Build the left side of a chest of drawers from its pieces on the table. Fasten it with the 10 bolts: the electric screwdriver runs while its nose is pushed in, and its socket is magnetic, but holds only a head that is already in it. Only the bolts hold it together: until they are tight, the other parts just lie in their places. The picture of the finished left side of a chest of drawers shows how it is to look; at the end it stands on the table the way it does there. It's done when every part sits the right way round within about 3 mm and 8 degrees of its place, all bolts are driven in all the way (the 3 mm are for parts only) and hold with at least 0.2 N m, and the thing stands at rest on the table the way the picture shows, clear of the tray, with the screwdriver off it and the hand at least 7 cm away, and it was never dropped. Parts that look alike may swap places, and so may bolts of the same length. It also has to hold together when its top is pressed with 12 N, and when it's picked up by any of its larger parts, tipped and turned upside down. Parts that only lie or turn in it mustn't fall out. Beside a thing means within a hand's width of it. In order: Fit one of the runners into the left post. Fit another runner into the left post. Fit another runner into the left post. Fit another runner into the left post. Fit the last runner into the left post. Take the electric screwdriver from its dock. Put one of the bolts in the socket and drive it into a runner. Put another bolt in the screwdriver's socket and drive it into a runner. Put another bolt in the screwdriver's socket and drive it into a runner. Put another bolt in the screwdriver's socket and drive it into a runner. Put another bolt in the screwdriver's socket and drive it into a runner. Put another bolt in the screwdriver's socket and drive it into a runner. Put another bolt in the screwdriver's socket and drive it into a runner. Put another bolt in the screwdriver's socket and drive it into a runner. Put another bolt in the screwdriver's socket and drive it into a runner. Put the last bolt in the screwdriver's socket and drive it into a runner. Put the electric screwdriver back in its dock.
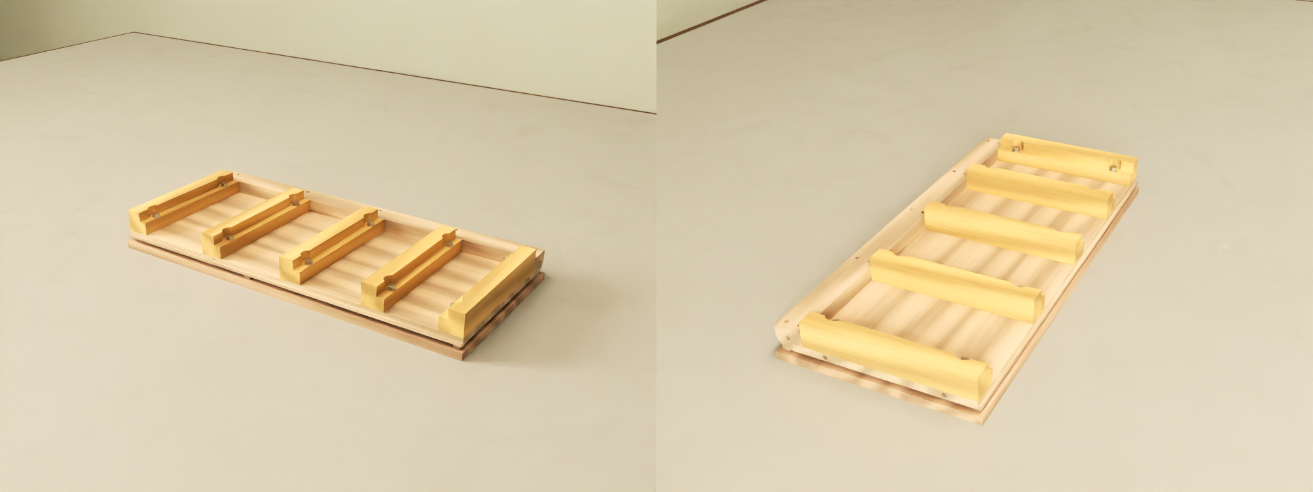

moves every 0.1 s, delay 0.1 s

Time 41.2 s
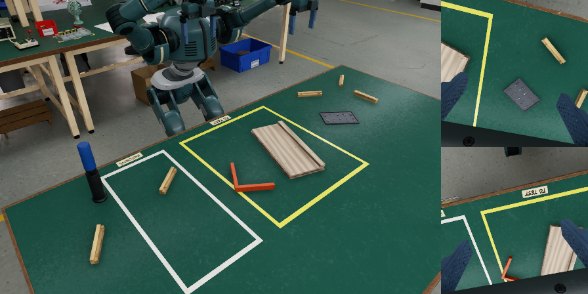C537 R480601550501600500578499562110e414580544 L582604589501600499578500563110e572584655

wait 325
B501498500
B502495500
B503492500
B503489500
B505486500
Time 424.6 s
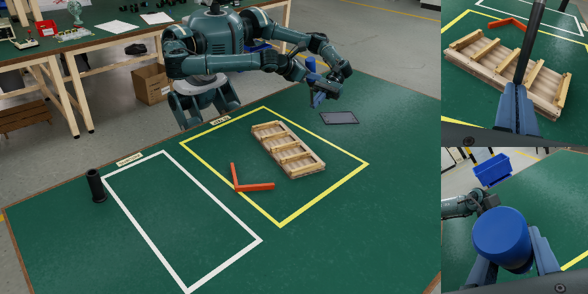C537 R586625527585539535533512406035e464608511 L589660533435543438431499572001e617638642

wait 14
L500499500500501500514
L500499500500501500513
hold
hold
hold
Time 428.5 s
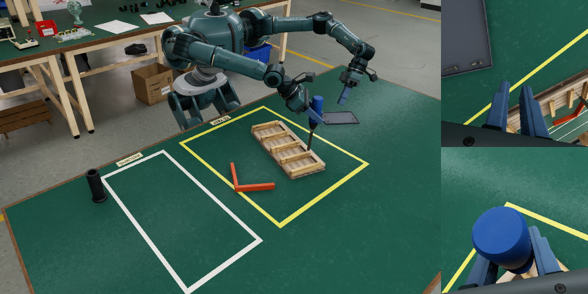C537 R584646486575564483479499402035e472596517 L625667547467589468502466406014e615610634

L519510506521457503500
L519511506520456501500
L520511507518455500500
L520512507517455498495
L519513507515456497500
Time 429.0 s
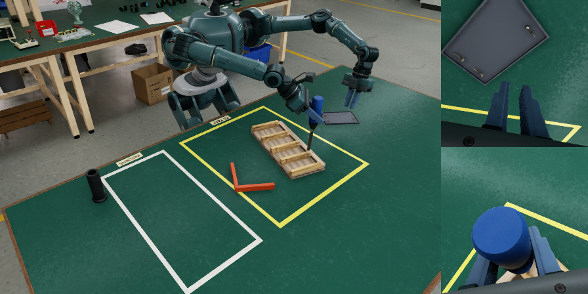C537 R584646486575564483479499402035e472596517 L636673551485597483575500434014e611607625

L518514507513456496500e495508486
L516515507510462495500
L512518505507471495500
L507519502505482497500
L503519500502492498500
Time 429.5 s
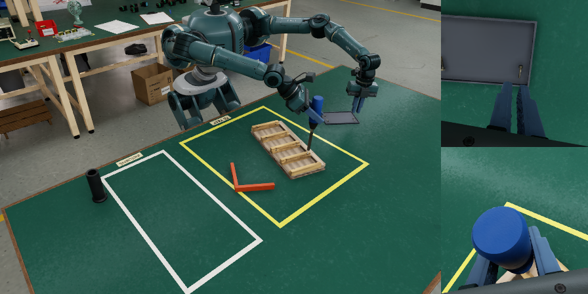C537 R584646486575564483480499402035e472595516 L644681554499600497600501494008e609611619

L501515500
L500509501500499500500
hold
L499501500
hold
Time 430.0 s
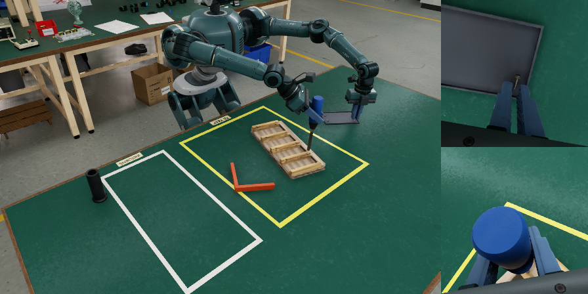C537 R584646486575564483480499402035e472595516 L645687555500600499600500502008e608615617

L500500500
hold
hold
hold
hold
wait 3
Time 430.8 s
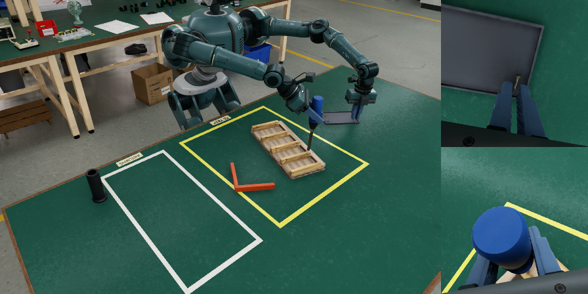C537 R584646486575564483480499402035e472595516 L645687554500600499600500502008e608615617

hold
hold
hold
hold
hold
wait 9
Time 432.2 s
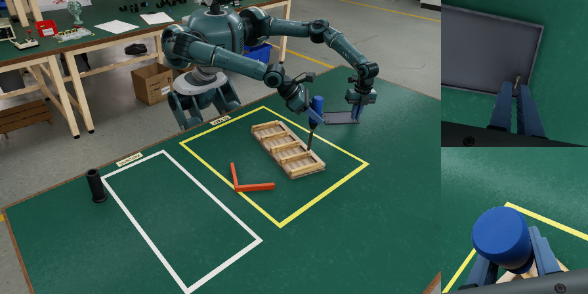C537 R584646486575564483480499402035e472595516 L645687554500600499600500502008e608615617

hold
hold
hold
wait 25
R499500500 L500500500
R499503500 L500503500
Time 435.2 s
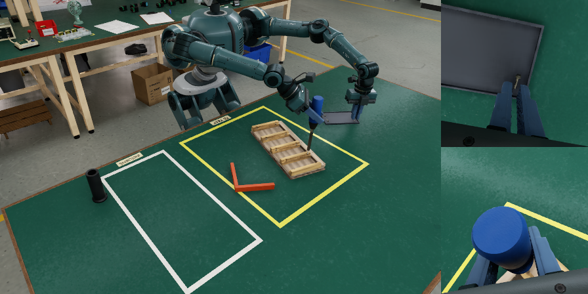C537 R584646486575564483480499402035e472595516 L645687554500600499600500502008e608615617

R499505500 L500505500
R499503500 L500505500
R499501500 L500504500
L500504500
R499501500 L500503500
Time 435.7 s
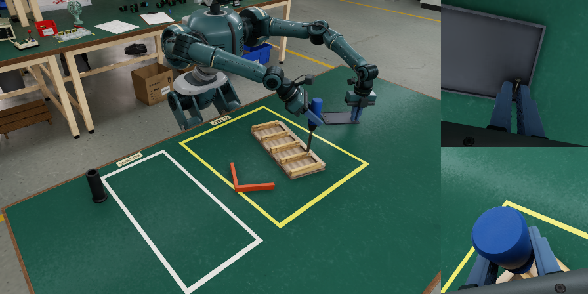C537 R584648486575564483479499402035e472596516 L645690555500600499600500502008e608616617

R499502501 L500503500
R499503501
R499504501
R499506501
R499507500
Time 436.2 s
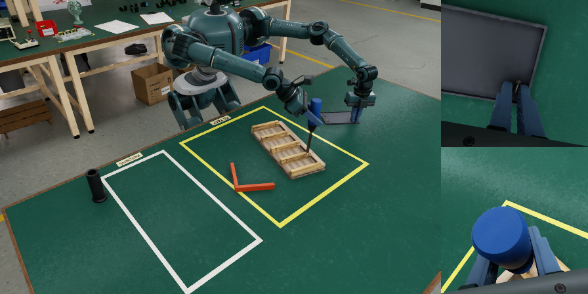C537 R583649486575563483479498402035e472596516 L645691555500600499600500502008e608617617

R500506500
hold
hold
R500499500 L500500500
hold
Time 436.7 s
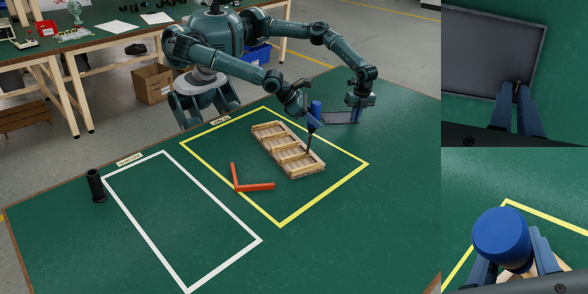C537 R583651486575564484480499402035e472597516 L645691554500600499600500502008e608617617

hold
hold
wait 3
L500500500500500500492
hold
R500501500
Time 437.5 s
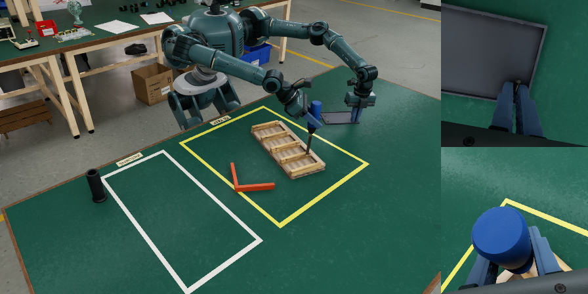C537 R584651486575564484480499402035e472597516 L645691554500600499600500502003e608617617

R500503500
R500505500
R500507500
R500509500
R500508500
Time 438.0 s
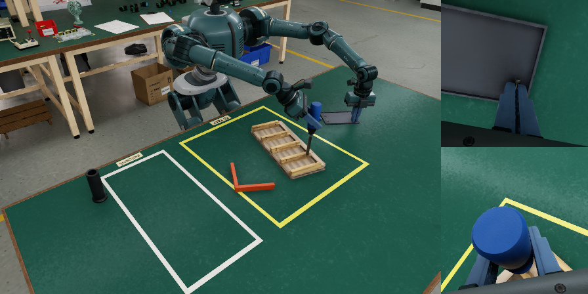C537 R584652486575564483479499402035e472598516 L644691554500600499600500502002e608617616

hold
hold
hold
R500507500 L501498500
L500494500
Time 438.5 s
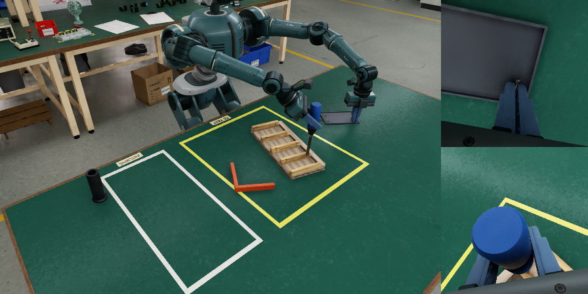C537 R584652486575564483479499402035e473598516 L645690555500600499600500502002e608617616

L500487500499501500500
R500507500 L499481499499503500500
L496478498498509502500
L492478496497516503500
L487482494494527504500
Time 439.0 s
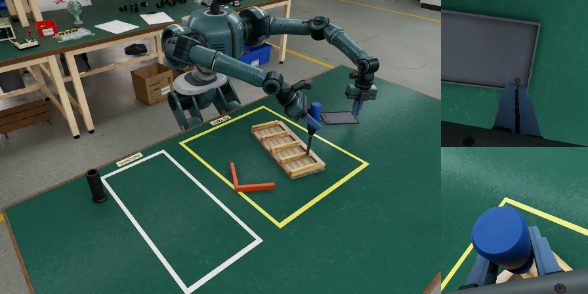C537 R584652486575564483479499402035e473598516 L643680554498600495599502488002e609611620

L483486492490536505500
R500507500 L481489491488541505500
L479490491486543504500
L478491491484545502500
L479490491483544501500
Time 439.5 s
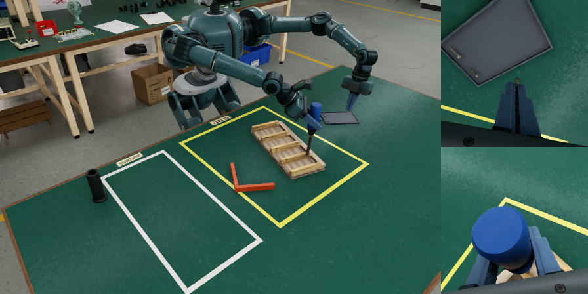C537 R584653486575564483479499402035e473598516 L632674549481596480562496421002e613611628

L478490490481543499500
R500507500 L477491490479542498500
L478492491478541496500
L479492491476541495500
R500507500 L479493491475540493500
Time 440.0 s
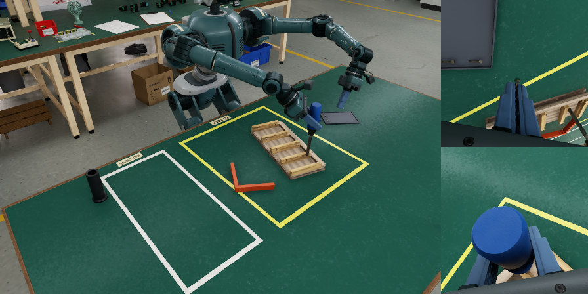C537 R584653486575564483479499402035e473598516 L619668543463586465487458410002e616616634

L479493490473538492500
L478493491472537491500
R500507500 L479493492471535489500
L479494491469534488500
R500507500 L479494491468533487500
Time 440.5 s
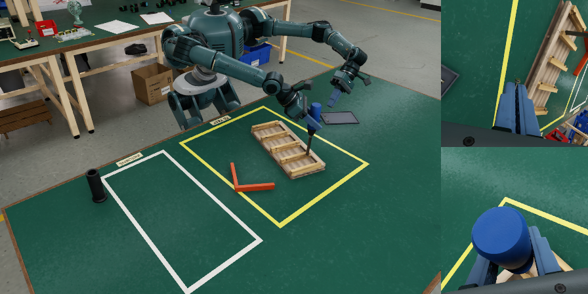C537 R584653486575564483479499402035e473598516 L608664539450573454434433465002e618623638

L480495491467530486500
L480495491466529485500
R500507500 L479495491465527484500e499518504
L479495492465525483500
R499507500 L482496493467521484500
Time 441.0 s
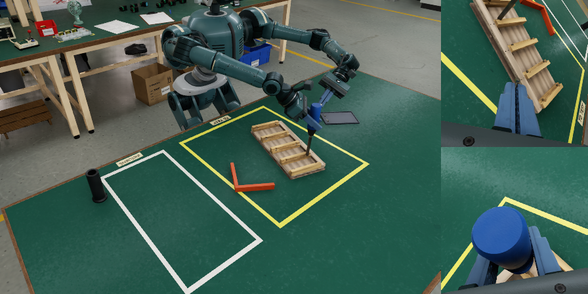C537 R584653486575564483479499402035e473598516 L596661536439555443421459545002e617633641

L485497493471517486500
L489498495479512490500
L493499497488507494500
L497500498495503497500
L499501499
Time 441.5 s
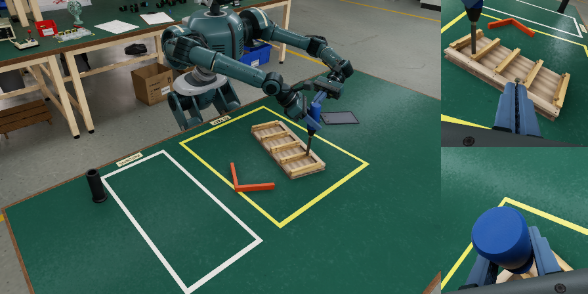C537 R584653486575563483479499402035e472599516 L589660534434543438431499572002e616642641

R500507499 L500501500500500500500
L501501500
hold
R500507500
hold
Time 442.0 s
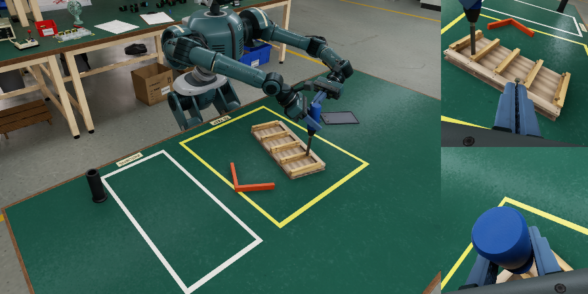C537 R584653486575564484479499402035e472599516 L589660534434543438431499573002e616642641

R500507500
hold
hold
hold
hold
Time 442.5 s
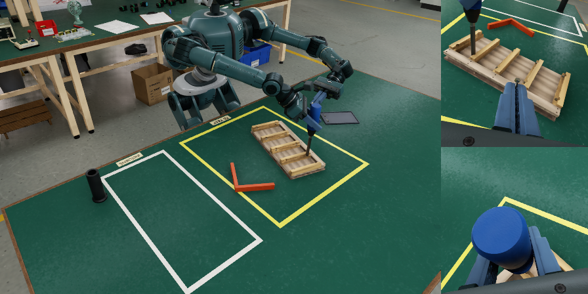C537 R584653486575564483479499402035e473599516 L589660534434543438431499573002e616642641

hold
hold
hold
hold
R500507500
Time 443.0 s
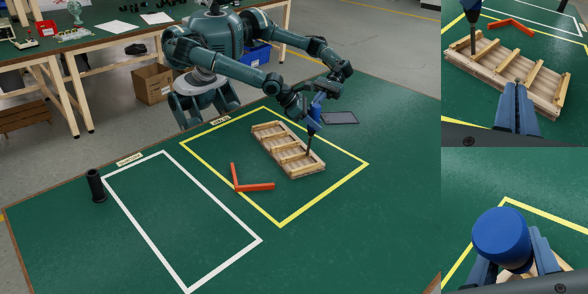C537 R584654486575564483479499402035e473599516 L589660534434543438431499573002e616642641

hold
hold
hold
hold
hold
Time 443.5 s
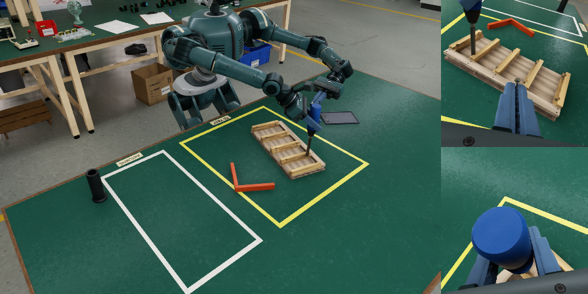C537 R584654486575564483479499402035e473599516 L589660534434543438431499573002e616642641

hold
hold
hold
hold
hold
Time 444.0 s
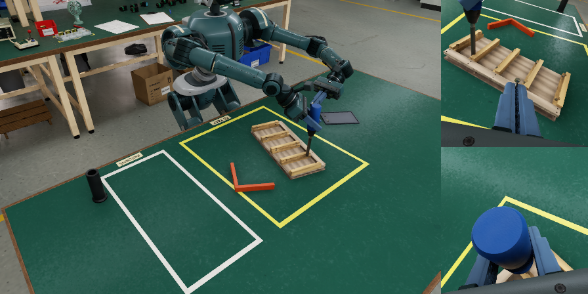C537 R584654486575564484480499402035e473599515 L589660534434543438431499573002e616642641

hold
hold
hold
hold
hold
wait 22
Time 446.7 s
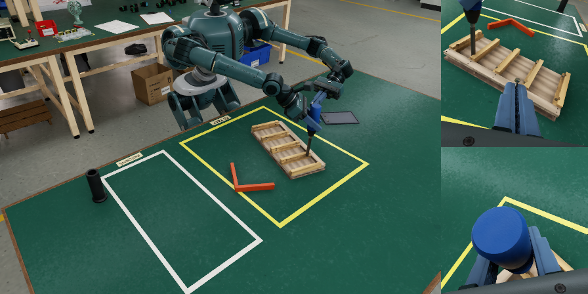C537 R584654486575564483479499402035e473599516 L589660534434543438431499573002e616642641

hold
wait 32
R500505500
R500501500
R499498499501500500500
R498499494505500499500
